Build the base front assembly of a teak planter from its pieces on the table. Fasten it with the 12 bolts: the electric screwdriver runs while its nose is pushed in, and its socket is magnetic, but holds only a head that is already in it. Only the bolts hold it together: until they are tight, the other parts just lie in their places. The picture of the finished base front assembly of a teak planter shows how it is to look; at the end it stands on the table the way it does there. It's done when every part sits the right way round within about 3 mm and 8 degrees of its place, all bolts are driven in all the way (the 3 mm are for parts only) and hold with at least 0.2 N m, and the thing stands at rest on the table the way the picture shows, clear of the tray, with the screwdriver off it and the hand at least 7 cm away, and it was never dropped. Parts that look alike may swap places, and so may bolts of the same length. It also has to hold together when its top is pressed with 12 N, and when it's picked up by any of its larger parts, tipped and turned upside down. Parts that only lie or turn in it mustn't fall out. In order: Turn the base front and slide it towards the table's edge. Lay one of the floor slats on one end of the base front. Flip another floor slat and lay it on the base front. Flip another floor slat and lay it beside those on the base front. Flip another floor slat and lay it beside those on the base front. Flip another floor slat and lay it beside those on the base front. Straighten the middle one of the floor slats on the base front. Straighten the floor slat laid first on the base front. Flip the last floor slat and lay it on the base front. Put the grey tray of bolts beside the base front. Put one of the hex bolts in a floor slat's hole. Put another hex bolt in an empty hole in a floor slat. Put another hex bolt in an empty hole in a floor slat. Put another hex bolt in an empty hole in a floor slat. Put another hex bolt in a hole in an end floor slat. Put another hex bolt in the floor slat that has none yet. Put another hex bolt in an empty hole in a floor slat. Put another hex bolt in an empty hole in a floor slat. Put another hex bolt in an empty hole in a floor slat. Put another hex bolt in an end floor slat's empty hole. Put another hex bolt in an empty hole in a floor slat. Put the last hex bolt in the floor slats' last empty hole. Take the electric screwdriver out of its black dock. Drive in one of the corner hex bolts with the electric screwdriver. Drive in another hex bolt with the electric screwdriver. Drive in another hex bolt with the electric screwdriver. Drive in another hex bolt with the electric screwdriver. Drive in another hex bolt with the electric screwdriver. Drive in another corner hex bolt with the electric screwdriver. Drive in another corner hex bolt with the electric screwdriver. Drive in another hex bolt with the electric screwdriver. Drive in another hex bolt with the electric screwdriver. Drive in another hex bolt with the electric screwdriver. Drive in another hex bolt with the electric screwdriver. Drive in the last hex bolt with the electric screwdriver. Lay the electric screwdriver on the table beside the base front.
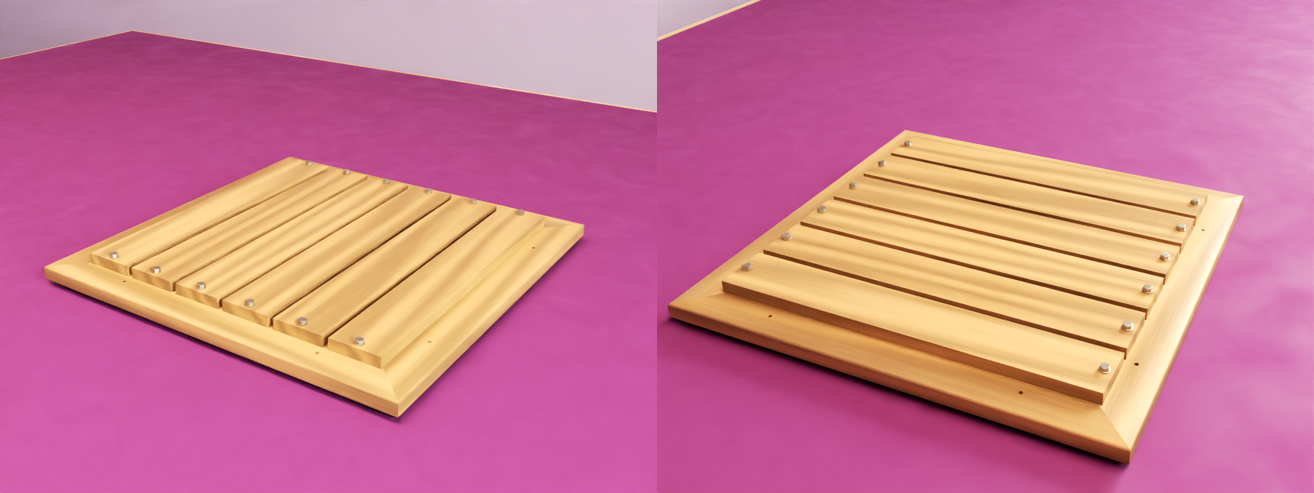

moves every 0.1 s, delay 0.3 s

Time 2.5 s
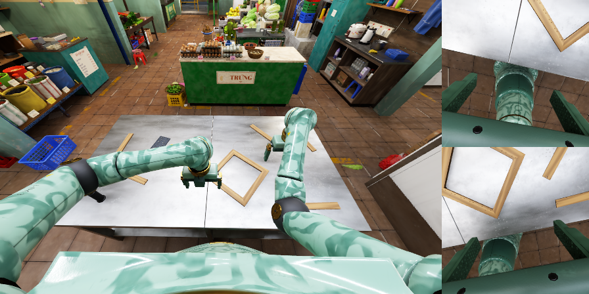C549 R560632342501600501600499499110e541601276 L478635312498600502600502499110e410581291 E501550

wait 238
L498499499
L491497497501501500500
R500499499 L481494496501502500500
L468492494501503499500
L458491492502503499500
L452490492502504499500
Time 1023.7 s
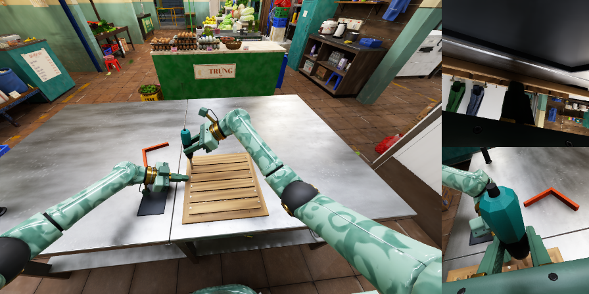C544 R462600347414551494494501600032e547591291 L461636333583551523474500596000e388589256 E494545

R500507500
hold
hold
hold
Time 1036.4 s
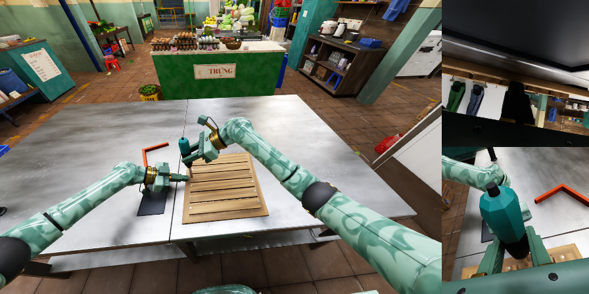C544 R462601336414551494494501600032e560592292 L461636333583551523474500596000e388589256 E494545

hold
hold
R500506500
hold
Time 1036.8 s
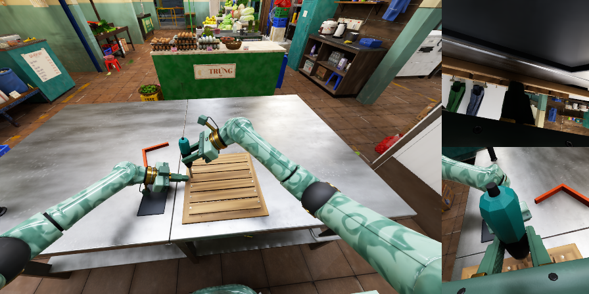C544 R462601337414551494494501600032e560592292 L461636333583551523474500596000e388589256 E494545

hold
hold
hold
hold
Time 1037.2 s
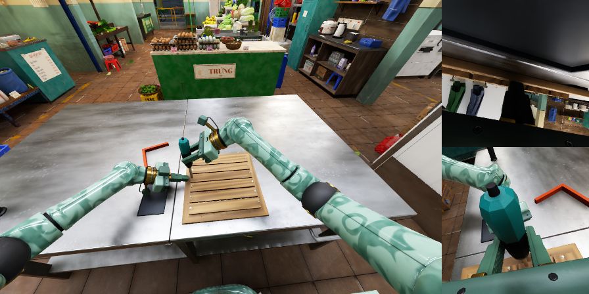C544 R462601336414551494494501600032e560592292 L461636333583551523474500596000e388589256 E494545

hold
R500506500
hold
hold
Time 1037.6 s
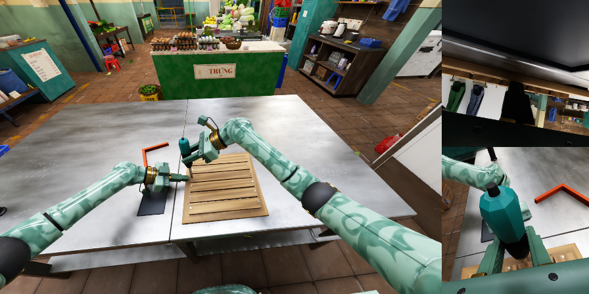C544 R462601336414551494494501600032e560592292 L461636333583551523474500596000e388589256 E494545

hold
hold
hold
hold
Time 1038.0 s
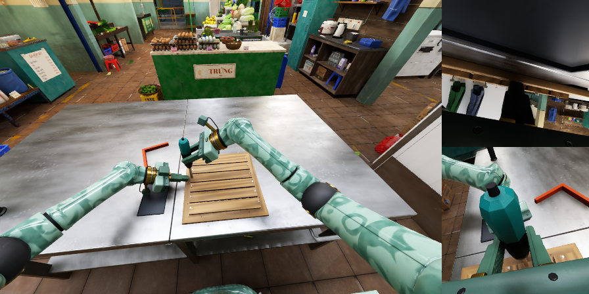C544 R462601336414551494494501600032e560592292 L461636333583551523474500596000e388589256 E494545

R500506501
hold
hold
hold
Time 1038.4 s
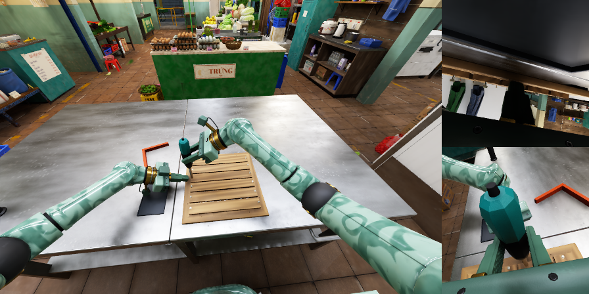C544 R462602336414551494494501600032e560592292 L461636333583551523474500596000e388589256 E494545

R500506500
hold
hold
hold
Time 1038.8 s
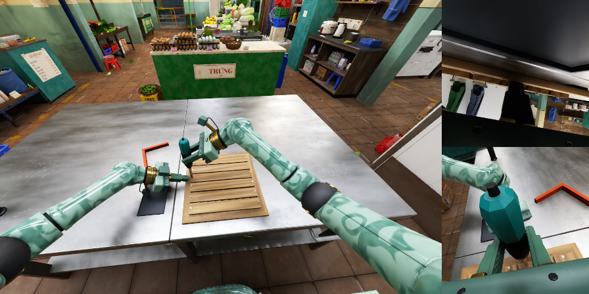C544 R462602336414551494494501600032e560592292 L461636333583551523474500596000e388589256 E494545

hold
hold
R500506500
hold
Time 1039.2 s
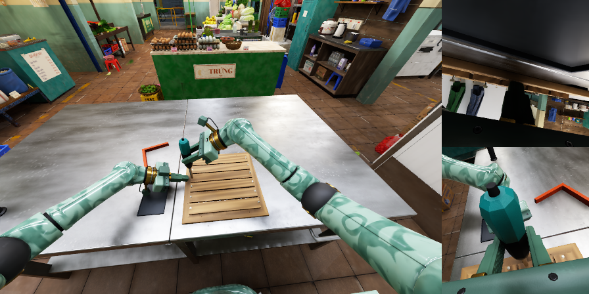C544 R462602336414551494494501600032e560592292 L461636333583551523474500596000e388589256 E494545

hold
hold
hold
hold
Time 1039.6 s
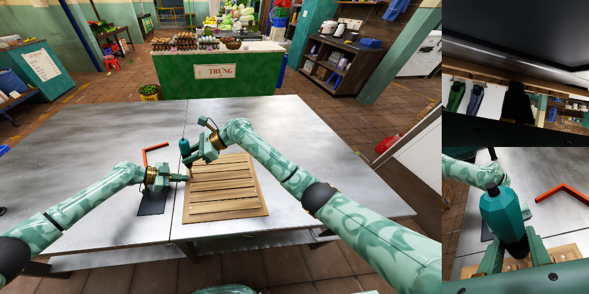C544 R462602336414551494494501600032e560592292 L461636333583551523474500596000e388589256 E494545

R500506501
hold
hold
hold
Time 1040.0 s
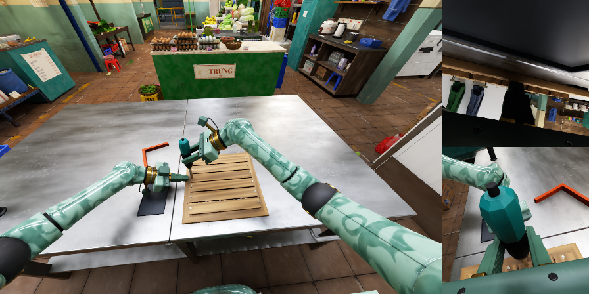C544 R462602336414551494494501600032e560592291 L461636333583551523474500596000e388589256 E494545

hold
hold
hold
Re518481513
